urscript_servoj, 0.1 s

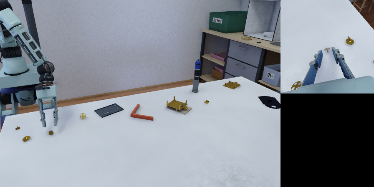R joints -5 40 28 123 -109 36 -48, 537 176 56, 57 -7 -82, -13 -99 0, 40. Torso joints 313. Base. Camera 1587 277 663, -85 31 -43, 35 94 -1
servoj([-0.0939, 0.6951, 0.4902, 2.1384, -1.9036, 0.6343, -0.8346])
rq_move(181)
set_torso([0.313])
set_base([0.000, 0.000, 0.0000])

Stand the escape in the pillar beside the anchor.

servoj([-0.0871, 0.7122, 0.4867, 2.1318, -1.9336, 0.6273, -0.8182])
